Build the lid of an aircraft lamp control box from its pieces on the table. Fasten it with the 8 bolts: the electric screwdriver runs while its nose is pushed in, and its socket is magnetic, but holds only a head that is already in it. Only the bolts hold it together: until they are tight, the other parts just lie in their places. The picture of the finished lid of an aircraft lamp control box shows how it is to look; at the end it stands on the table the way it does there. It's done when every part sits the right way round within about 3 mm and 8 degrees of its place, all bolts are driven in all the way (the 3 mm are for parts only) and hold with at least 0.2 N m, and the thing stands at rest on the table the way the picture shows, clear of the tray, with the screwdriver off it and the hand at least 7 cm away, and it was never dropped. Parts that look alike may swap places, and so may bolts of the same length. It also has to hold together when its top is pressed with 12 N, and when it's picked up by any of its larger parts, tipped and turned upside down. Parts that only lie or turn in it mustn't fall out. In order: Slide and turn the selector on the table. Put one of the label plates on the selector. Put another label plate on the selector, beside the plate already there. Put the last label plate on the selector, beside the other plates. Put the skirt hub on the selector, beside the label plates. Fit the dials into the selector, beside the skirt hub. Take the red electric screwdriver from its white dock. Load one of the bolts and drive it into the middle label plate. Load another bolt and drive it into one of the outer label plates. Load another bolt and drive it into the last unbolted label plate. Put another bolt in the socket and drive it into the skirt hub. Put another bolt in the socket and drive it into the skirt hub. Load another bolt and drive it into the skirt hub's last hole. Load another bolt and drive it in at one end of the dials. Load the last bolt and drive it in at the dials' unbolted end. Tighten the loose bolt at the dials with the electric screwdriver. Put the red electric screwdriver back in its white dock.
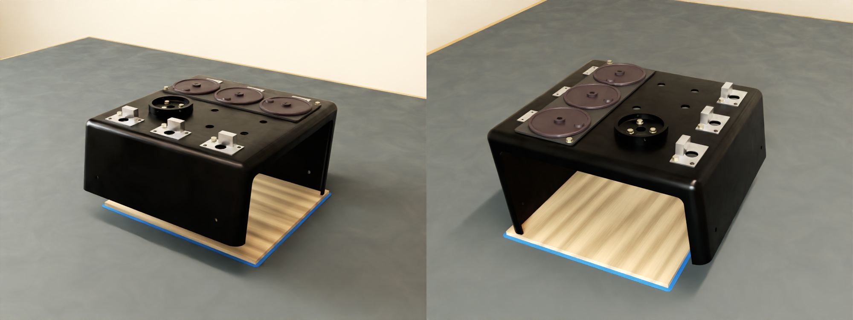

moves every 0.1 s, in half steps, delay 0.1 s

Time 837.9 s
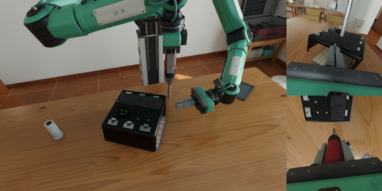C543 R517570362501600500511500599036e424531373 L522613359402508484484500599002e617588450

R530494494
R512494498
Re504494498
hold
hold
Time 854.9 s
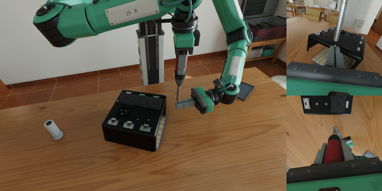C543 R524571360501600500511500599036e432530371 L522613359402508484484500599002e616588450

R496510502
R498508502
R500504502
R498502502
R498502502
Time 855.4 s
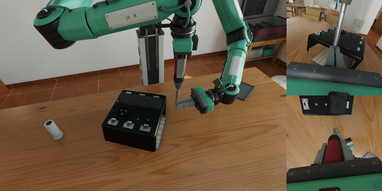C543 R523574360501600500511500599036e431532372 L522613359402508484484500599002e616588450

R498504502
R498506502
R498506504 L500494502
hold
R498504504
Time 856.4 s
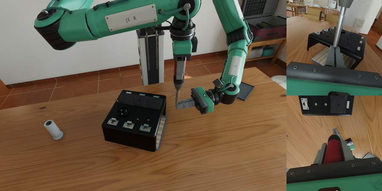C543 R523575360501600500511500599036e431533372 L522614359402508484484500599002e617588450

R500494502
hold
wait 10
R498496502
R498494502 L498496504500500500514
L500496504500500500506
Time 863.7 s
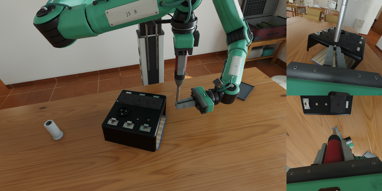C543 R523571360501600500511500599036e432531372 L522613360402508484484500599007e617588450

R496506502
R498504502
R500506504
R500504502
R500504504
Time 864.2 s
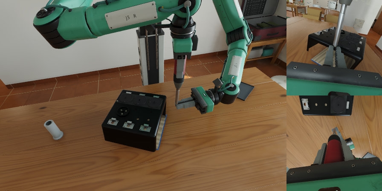C543 R523574360501600500511500599036e431532372 L522613360402508484484500599007e616587450

R498502504
R498502504
R498504502
hold
hold
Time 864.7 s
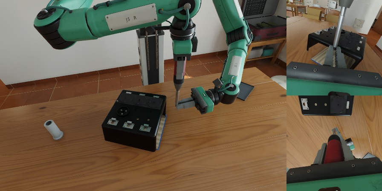C543 R523575360501600500510500599036e431532372 L522614360402508484484500599007e616587450

hold
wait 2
R498498504
R498494502
hold
hold
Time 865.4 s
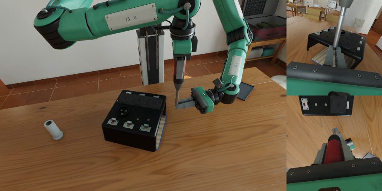C543 R523575360501600500511500599036e431532372 L522613360402508484484500599007e616587450

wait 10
R500496502
R500494502 L500496502498500500503
hold
hold
R498492504
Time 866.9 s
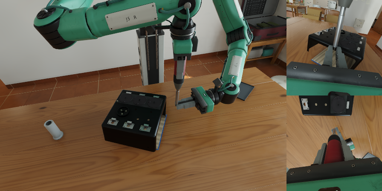C543 R523575360501600500511500599036e431532372 L522613359402508484484500599009e616587450

R498486504
R500480502
R500480502
hold
hold
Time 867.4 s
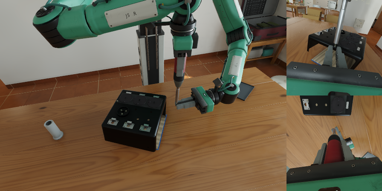C543 R523572360501600500511500599036e431531372 L522613360402508484484500599009e616587450

hold
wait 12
R498494502
R496490504 L504498502
R494488510 L508498504
R480490528 L518498504
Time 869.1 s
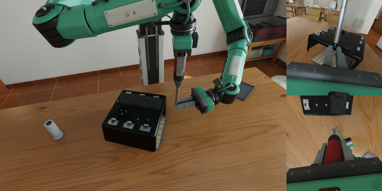C543 R523572360501600500511500599036e431531372 L523613360402508484484500599009e616587450

R462496550 L530496506500500500505
R445504565 L548494510
R441508569 L564492515
R455518554 L570492513500502500497
R476524530 L566492511
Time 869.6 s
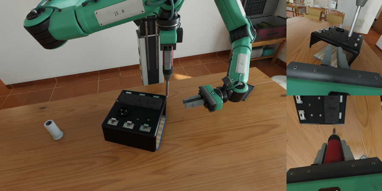C543 R513572372501600499511501599036e421533375 L533613361402508484484500599014e622585454

R492522512 L548494508
R498514502 L532498506
R500504502 L514496504
hold
hold
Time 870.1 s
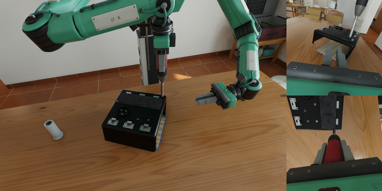C543 R510577375501600500511500599036e417536377 L544612363401508485485500599011e628583457

hold
hold
hold
hold
hold
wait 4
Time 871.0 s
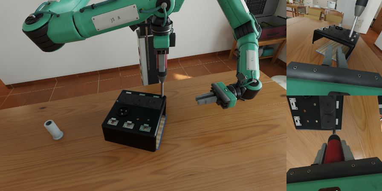C543 R510577376501600500511500599036e417536377 L544612363401508485485500599011e628583457

hold
hold
hold
hold
hold
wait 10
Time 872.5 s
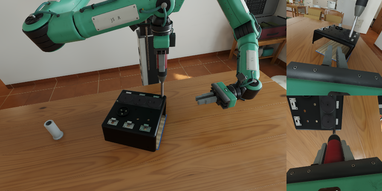C543 R510577376501600500511500599036e417536377 L544612363401508485485500599011e628583457

hold
hold
hold
hold
hold
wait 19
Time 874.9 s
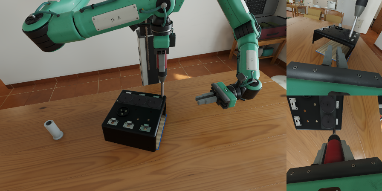C543 R510577376501600500511500599036e417536377 L544612363401508485485500599011e628583457

hold
hold
hold
hold
hold
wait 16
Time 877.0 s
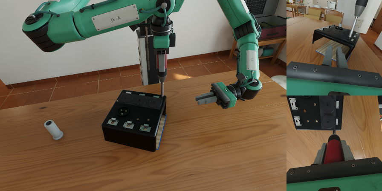C543 R510577376501600500511500599036e417536377 L544612363401508485485500599011e628583457

hold
hold
hold
hold
hold
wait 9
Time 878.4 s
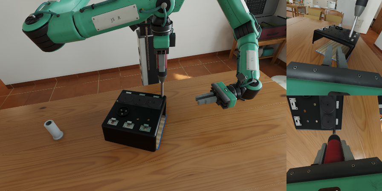C543 R510577376501600500511500599036e417536377 L544612363401508485485500599011e628583457

hold
hold
hold
hold
hold
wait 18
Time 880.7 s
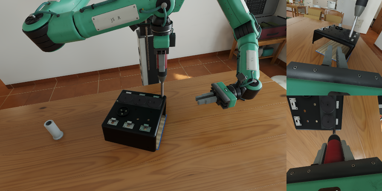C543 R510577376501600500511500599036e417536377 L544612363401508485485500599011e628583457

hold
hold
hold
hold
hold
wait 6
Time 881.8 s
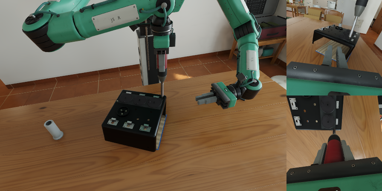C543 R510577376501600500511500599036e417536377 L544612363401508485485500599011e628583457

hold
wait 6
R500498502
R500500502e500496498
R500504502
R498506502
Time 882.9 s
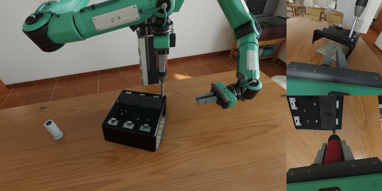C543 R510578376501600500510500599036e417536377 L544612363401508485485500599011e628583457

R498506502
R498504502
R498502502
R498502504
hold
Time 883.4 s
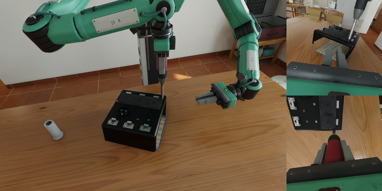C543 R510580375501600500511500599036e417537377 L544612363401508485485500599011e628583457

R500500506
R500500504
R500502504
R498500502
R498500502
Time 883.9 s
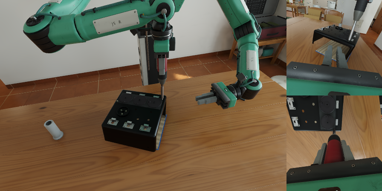C543 R510581376501600500511500599036e417537377 L544612363401508485485500599011e628583457

hold
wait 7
R498502502
R498504502
R498504502
R498504500
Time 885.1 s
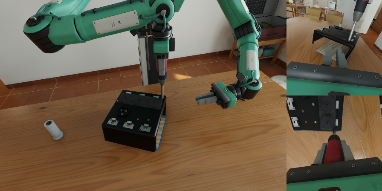C543 R510582376501600500511500599036e417537378 L544612363401508485485500599011e628583457

R498506500
hold
R498506502
R500508502
R500504502
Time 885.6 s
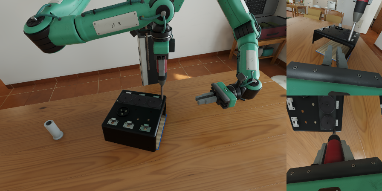C543 R510582376501600500511500599036e417538378 L544612363401508485485500599011e628583457

R498504502
hold
R498506502
hold
hold
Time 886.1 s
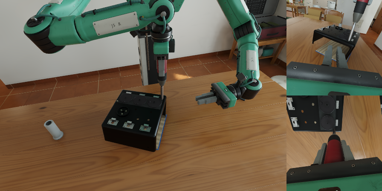C543 R510583376501600500511500599036e417538378 L544612363401508485485500599011e628583457

hold
Re504526508
hold
R498506502
hold
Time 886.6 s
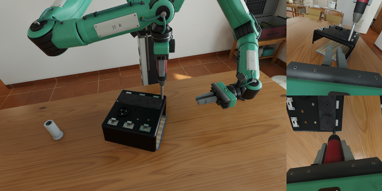C543 R510583376501600500511500599036e417541379 L544612363401508485485500599011e628583457

R500506502
hold
R500506502
R498506502
hold
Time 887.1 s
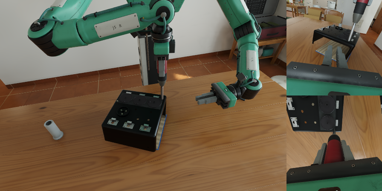C543 R510583376501600500511500599036e417541379 L544612363401508485485500599011e628583457

R498506502
hold
hold
R500508502
hold
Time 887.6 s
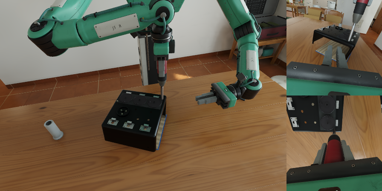C543 R510583376501600500511500599036e417541379 L544612363401508485485500599011e628583457

hold
R498506502
hold
hold
hold
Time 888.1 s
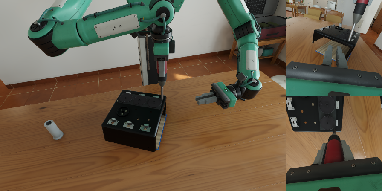C543 R510583376501600500511500599036e417541379 L544612363401508485485500599011e628583457

hold
hold
hold
Re504538514
hold
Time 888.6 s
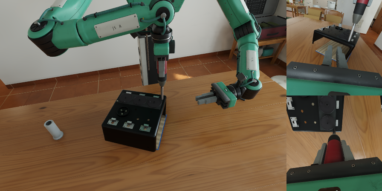C543 R510583376501600500510500599036e417541379 L544612363401508485485500599011e628583457

R498508502
hold
hold
R500508502
hold
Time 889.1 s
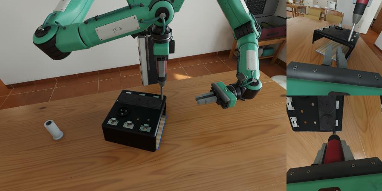C543 R510583376501600500511500599036e418546380 L544612363401508485485500599011e628583457

hold
hold
hold
hold
hold
